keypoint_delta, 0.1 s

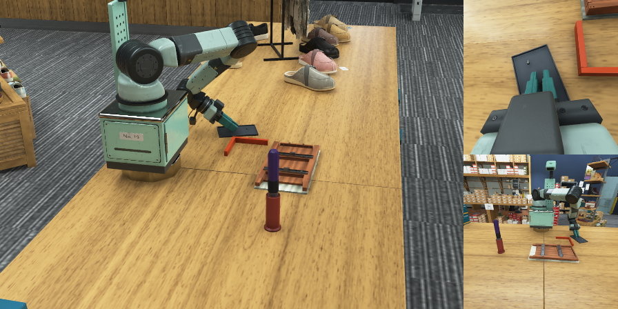R -5 876 2110, 78 63 -5, -6 0 -100, 12. Camera 901, -1 43 90, 100 1 0

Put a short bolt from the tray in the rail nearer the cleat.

R500493500500502500500502500
